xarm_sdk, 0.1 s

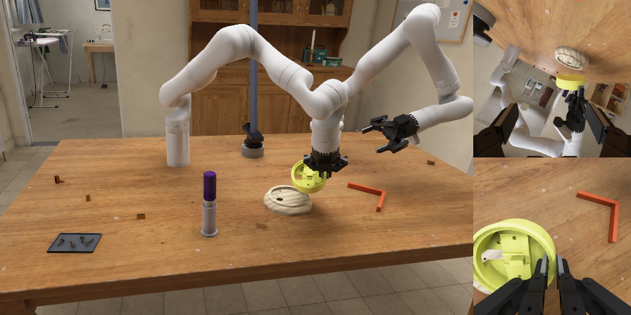R 490 102 141, -43 33 -84, 45 88 11, 10. L 382 316 200, -6 -92 -39, 89 13 -43, 85. Camera 1357 -371 578, -90 20 -39, 20 98 4
right.set_servo_cartesian([490.4, 101.6, 140.6, 172.6, -32.1, 156.8])
right.set_gripper_position(102)
left.set_servo_cartesian([382.0, 316.3, 200.5, -132.1, 54.2, 140.1])
left.set_gripper_position(850)

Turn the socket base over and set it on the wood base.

right.set_servo_cartesian([484.9, 92.4, 135.7, 173.0, -19.5, 170.6])
right.set_gripper_position(4)
left.set_servo_cartesian([382.0, 316.3, 200.5, -132.0, 54.2, 140.0])
